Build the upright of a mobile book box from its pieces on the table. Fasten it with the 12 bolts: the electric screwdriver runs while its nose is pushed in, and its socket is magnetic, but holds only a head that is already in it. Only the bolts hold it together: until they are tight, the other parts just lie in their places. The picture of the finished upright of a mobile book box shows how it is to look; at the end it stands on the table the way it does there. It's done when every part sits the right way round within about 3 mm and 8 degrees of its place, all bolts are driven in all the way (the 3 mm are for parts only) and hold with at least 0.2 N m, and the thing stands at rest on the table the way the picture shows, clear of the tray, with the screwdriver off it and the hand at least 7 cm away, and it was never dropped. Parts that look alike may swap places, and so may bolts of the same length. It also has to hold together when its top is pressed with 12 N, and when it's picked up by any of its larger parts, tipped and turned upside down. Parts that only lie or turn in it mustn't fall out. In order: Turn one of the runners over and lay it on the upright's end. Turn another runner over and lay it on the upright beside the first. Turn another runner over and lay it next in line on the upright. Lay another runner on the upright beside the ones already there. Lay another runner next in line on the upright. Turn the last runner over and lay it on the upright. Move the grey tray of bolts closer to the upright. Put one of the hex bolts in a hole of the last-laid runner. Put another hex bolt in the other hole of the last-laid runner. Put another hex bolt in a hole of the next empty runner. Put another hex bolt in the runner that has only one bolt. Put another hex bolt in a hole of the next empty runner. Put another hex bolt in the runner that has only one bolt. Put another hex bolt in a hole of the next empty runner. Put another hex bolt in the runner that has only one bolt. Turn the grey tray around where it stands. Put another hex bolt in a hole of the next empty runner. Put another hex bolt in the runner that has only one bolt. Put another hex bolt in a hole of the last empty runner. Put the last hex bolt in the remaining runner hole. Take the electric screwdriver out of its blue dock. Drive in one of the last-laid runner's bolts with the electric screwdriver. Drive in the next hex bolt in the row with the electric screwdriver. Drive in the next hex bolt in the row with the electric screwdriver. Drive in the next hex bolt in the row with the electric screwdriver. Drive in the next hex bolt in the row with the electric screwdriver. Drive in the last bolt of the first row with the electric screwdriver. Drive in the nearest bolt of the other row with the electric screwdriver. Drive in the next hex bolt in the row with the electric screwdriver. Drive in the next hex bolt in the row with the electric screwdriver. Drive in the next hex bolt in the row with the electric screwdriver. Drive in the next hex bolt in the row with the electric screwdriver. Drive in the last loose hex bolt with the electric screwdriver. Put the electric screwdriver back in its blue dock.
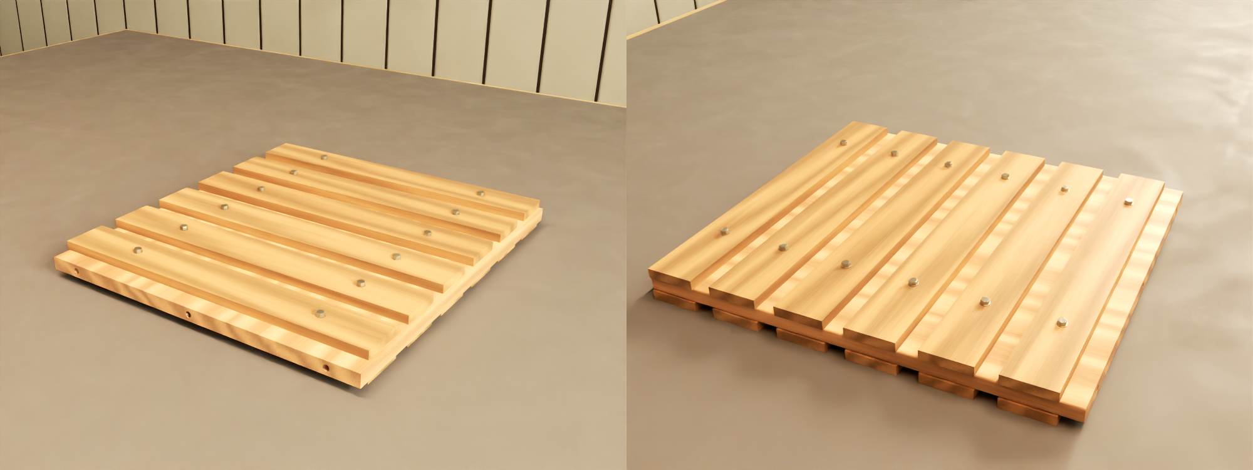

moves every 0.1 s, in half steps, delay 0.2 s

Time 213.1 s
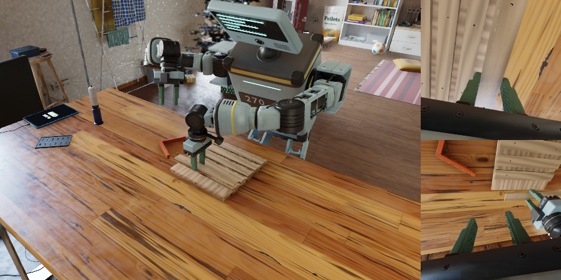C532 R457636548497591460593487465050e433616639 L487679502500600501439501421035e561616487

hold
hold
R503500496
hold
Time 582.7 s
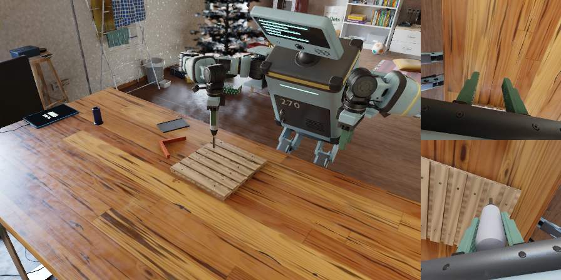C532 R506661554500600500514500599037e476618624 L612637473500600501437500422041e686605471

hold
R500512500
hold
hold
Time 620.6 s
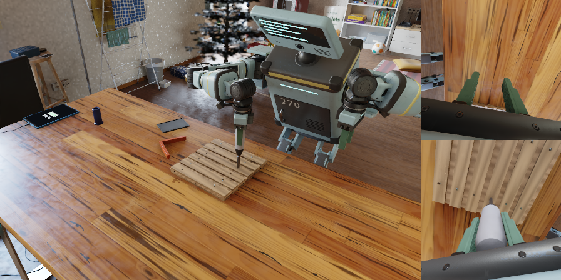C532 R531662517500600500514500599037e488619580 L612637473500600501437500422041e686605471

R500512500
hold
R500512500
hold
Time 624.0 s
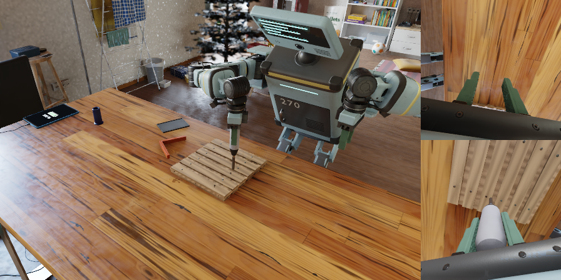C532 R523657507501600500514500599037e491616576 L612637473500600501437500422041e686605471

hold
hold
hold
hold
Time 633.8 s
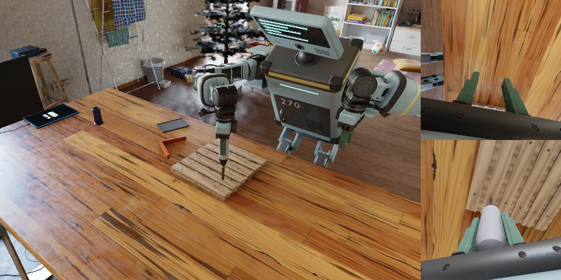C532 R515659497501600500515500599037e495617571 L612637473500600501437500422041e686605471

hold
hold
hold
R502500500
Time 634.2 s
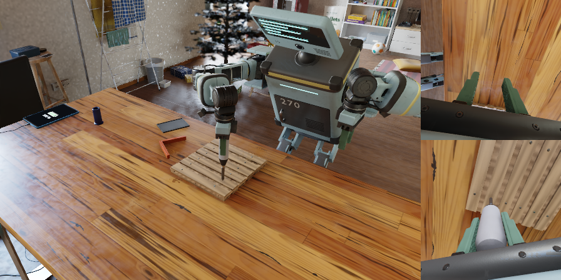C532 R515660497501600500515500599037e495617571 L612637473500600501437500422041e686605471

R502506500
R500510500
R500514500
R500514500
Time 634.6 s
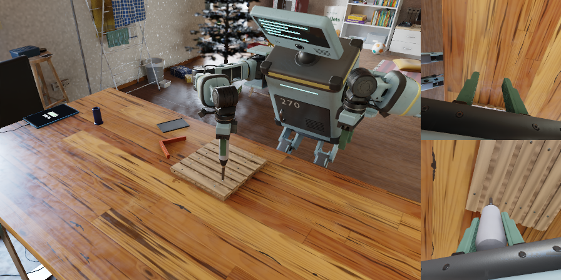C532 R515660497500600500515500599037e495618571 L612637473500600501437500422041e686605471

hold
R500512500
hold
R500512500
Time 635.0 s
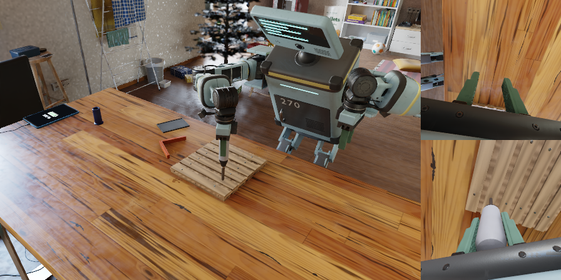C532 R515661497500600500515500599037e495618571 L612637473500600501437500422041e686605471

R500514500
hold
hold
R500514500
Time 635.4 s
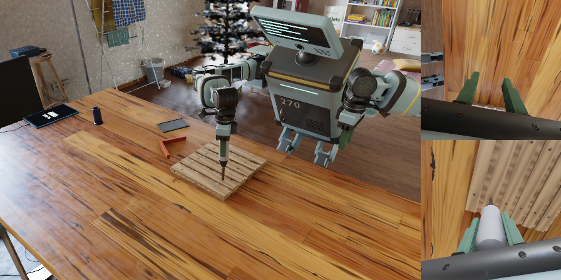C532 R515661497500600500514500599037e495618571 L612637473500600501437500422041e686605471

hold
R500514500
hold
R500514500
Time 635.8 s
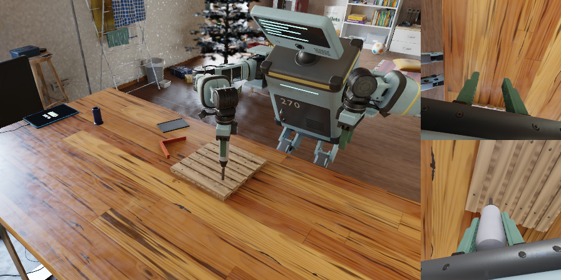C532 R515661497500600500514500599037e495618571 L612637473500600501437500422041e686605471

hold
R500516500
hold
R500514500
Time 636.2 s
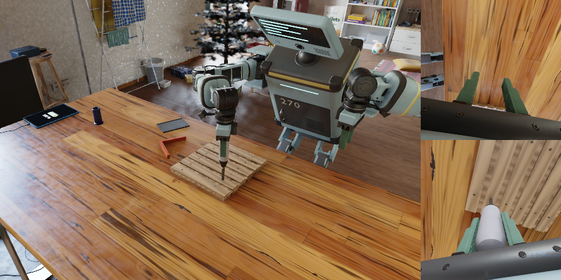C532 R515661497500600500515500599037e495618571 L612637473500600501437500422041e686605471

hold
R500514500
hold
R500514500
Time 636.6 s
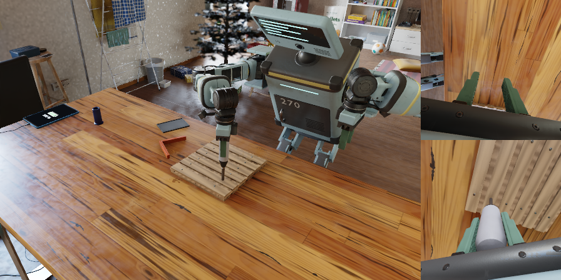C532 R515662497500600500515500599037e495618571 L612637473500600501437500422041e686605471

hold
R500514500
hold
R500516500
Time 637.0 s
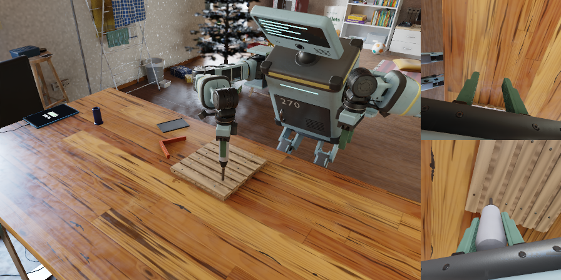C532 R515662497500600500515500599037e495619571 L612637473500600501437500422041e686605471

hold
R500514500
hold
R500514500
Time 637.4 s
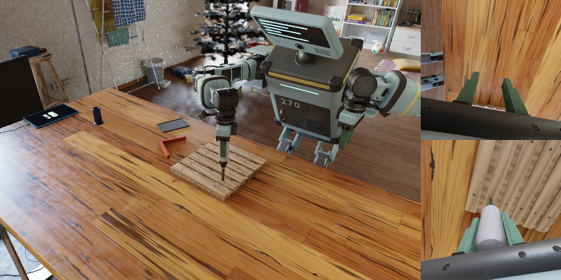C532 R515662497500600500515500599037e495619571 L612637473500600501437500422041e686605471

hold
R500514500
hold
R500514500
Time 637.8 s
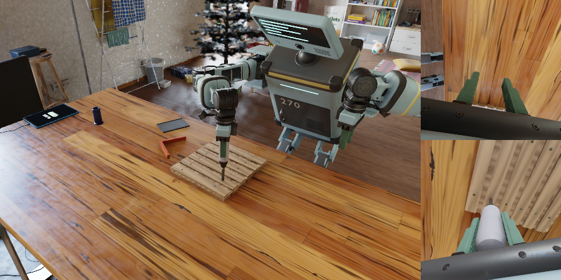C532 R515662497500600500515500599037e495619571 L612637473500600501437500422041e686605471

hold
R500516500
hold
R500514500
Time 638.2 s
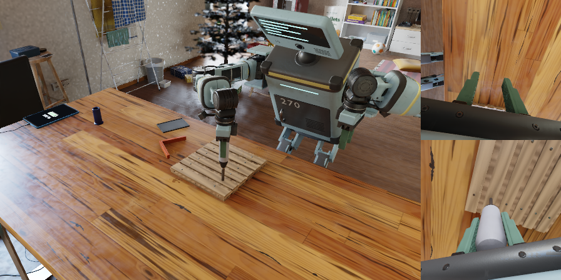C532 R515662497500600500514500599037e495619571 L612637473500600501437500422041e686605471

hold
hold
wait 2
Re503546496
hold
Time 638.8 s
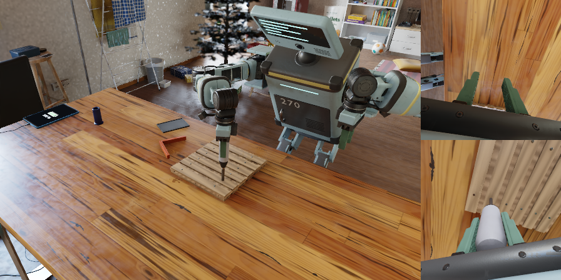C532 R515662497500600500514500599037e495619571 L612637473500600501437500422041e686605471

hold
hold
hold
hold
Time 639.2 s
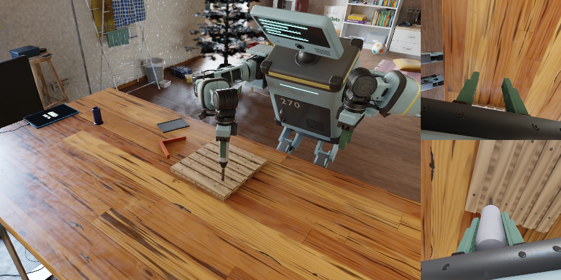C532 R515662497500600500514500599037e496624570 L612637473500600501437500422041e686605471

hold
hold
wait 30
R500500500
R500478498e500480498
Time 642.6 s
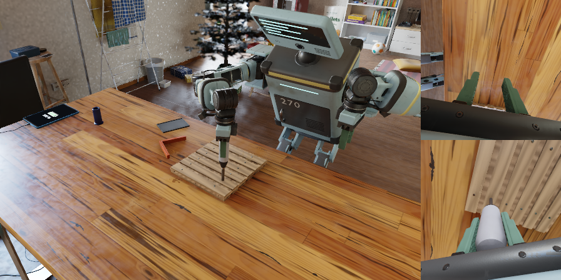C532 R515662497500600500515500599037e496624570 L612637473500600501437500422041e686605471

R489470484e508462491
R472470464
R465478457
R469492462
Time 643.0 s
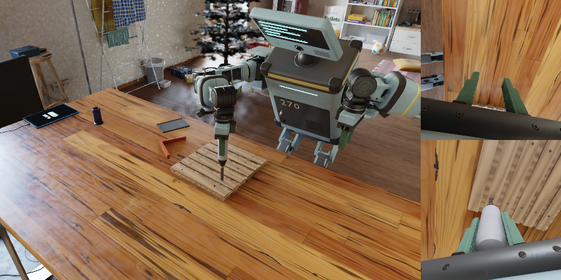C532 R511657492501600500515499599037e498618568 L612636473500600501437500422041e685606471

R479502474
R488508486
R495506493
R498502498
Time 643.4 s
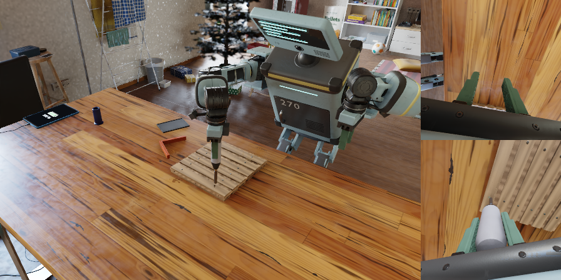C532 R507658487501600500514500599037e502617563 L612637473500600501437500422041e685606471

hold
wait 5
R502502502
R501504504
R500504502
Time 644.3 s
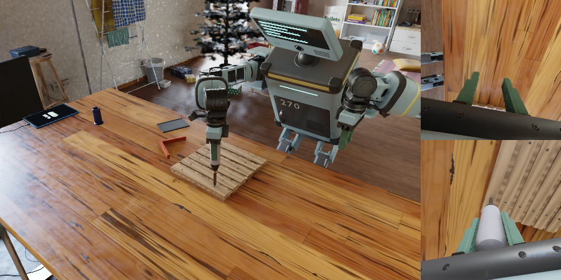C532 R507658487501600500514500599037e502617563 L612637473500600501437500422041e685606471

R498502500
R500504500
R500498500
hold
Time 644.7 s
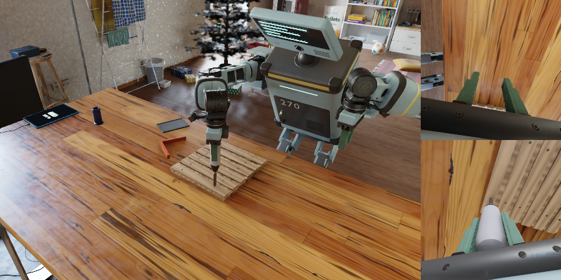C532 R507659487501600500514500599037e502618563 L612637473500600501437500422041e685606471

hold
hold
hold
hold
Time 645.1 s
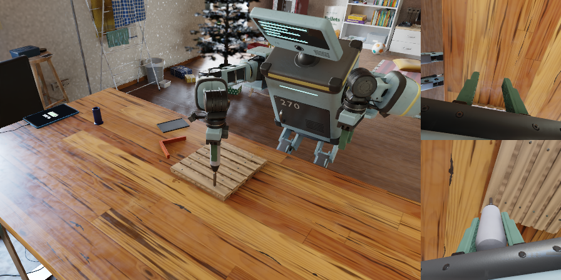C532 R507659487501600500514500599037e502618563 L612637473500600501437500422041e685606471

hold
R500502500
R500506500
R500510500
R500512500
R500510500
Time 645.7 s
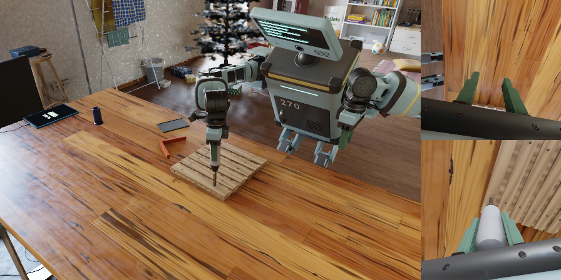C532 R507660487501600500514500599037e502618563 L612637473500600501437500422041e685606471

R500510500
R500512500
R502512500
R502512498
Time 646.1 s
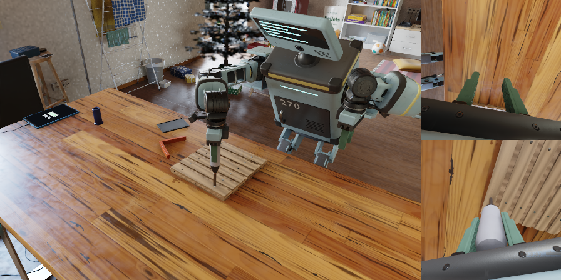C532 R507660487500600500515500599037e502618563 L612637473500600501437500422041e685606471

hold
R500512500
R500514500
hold
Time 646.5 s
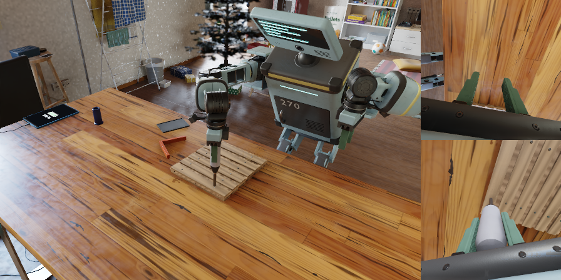C532 R507661487500600500515500599037e502619563 L612637473500600501437500422041e685606471

hold
R502512500
hold
R500514500
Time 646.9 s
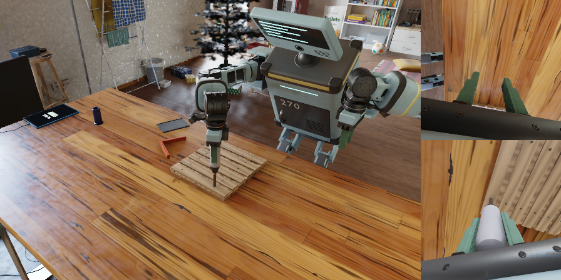C532 R507661487500600500515500599037e502619563 L612637473500600501437500422041e685606471

hold
hold
hold
R500514500
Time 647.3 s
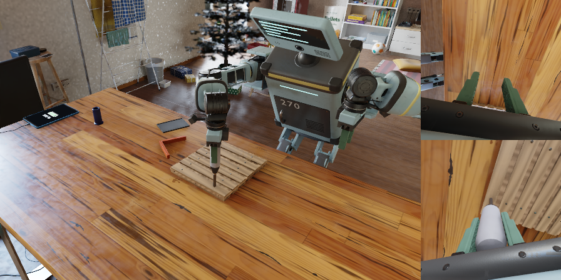C532 R507661487500600500515500599037e502619563 L612637473500600501437500422041e685606471

hold
R502514500
hold
R500516500
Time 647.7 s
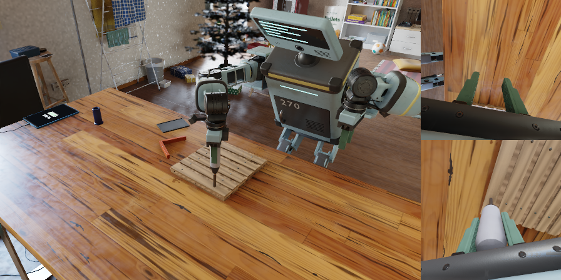C532 R507661487500600500514500599037e502619563 L612637473500600501437500422041e685606471

hold
R500514500
hold
hold
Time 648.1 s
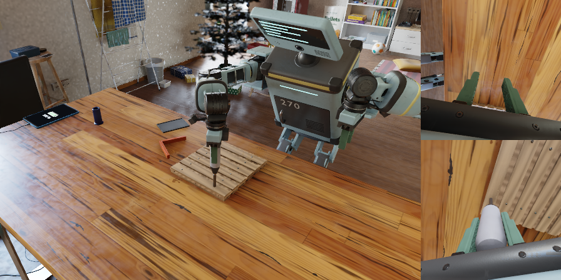C532 R507662487500600500515500599037e502619563 L612637473500600501437500422041e685606471

R502514500
R502516500
hold
R500514500
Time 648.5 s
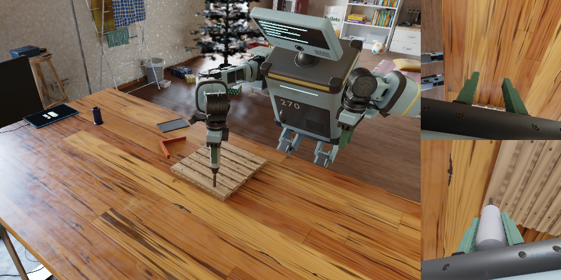C532 R507662487500600500515500599037e502619563 L612637473500600501437500422041e685606471

hold
R500516500
hold
hold
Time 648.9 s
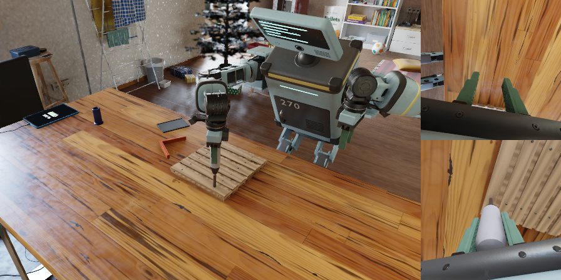C532 R507662487500600500515500599037e502619563 L612637473500600501437500422041e685606471

hold
hold
hold
hold
